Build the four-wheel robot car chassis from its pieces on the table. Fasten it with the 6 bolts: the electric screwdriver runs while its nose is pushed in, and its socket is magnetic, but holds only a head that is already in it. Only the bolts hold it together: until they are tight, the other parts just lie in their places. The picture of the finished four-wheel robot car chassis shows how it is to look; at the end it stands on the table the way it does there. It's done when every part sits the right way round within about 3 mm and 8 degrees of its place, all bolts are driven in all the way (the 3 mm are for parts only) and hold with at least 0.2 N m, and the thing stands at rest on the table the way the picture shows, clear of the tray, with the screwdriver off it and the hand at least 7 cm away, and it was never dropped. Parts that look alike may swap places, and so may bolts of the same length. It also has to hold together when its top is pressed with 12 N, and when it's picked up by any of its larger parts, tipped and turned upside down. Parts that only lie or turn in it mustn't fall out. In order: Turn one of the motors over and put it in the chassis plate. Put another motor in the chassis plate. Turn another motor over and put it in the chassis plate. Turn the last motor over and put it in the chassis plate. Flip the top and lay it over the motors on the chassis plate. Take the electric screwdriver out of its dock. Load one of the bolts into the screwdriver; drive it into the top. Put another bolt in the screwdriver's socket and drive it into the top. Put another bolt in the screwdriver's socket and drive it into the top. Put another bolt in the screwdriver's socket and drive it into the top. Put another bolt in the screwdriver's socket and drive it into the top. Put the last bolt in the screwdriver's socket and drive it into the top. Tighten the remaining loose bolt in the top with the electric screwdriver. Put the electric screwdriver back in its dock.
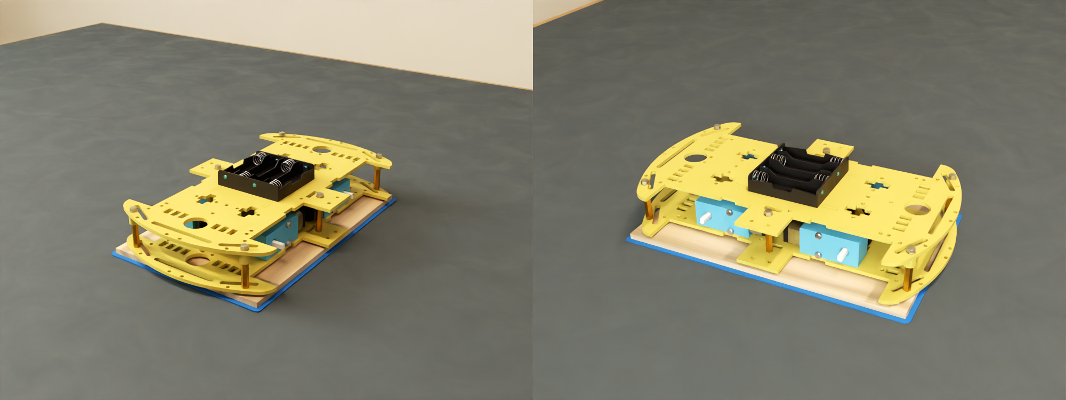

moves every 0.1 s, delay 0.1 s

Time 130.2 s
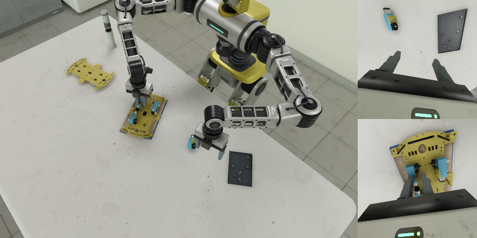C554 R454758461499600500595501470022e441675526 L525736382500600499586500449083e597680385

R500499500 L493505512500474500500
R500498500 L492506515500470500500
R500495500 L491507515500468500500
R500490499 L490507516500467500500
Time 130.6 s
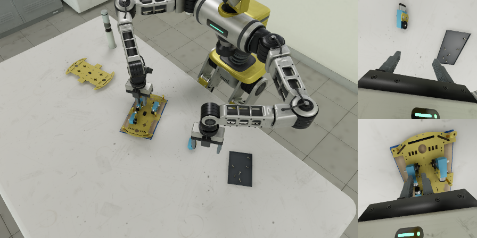C554 R454758461499600500595501470022e441675526 L523738386500600499598500480083e595681385

R499484501 L490507516501467500500e489500498
R498480504 L492506516501467500500
R493478510 L492504517500467499500
R487476516 L491504517500468499500
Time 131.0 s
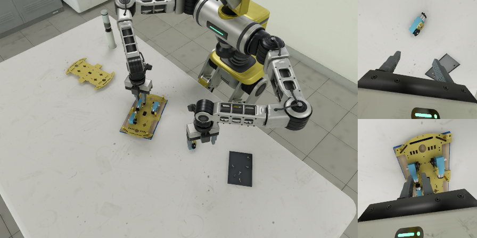C554 R454751462499600500595501470022e441672530 L518741394501600500594499535083e589682384

R481482526 L491507516500468500500
R476486533e497491538 L492507515500467500500
R474489538 L492507515500467500500
R473490539 L492507515500468500500
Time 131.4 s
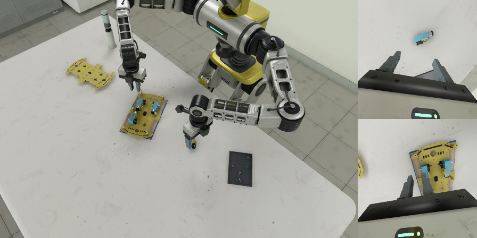C554 R446744472499600500595501470022e440669541 L515743400501600501571499570083e585683384

R472490539 L492510514500471500500
R472488538500500500500 L492512512500475500500
R474489535 L494514508501481500500
R477491531 L496515504500488500500
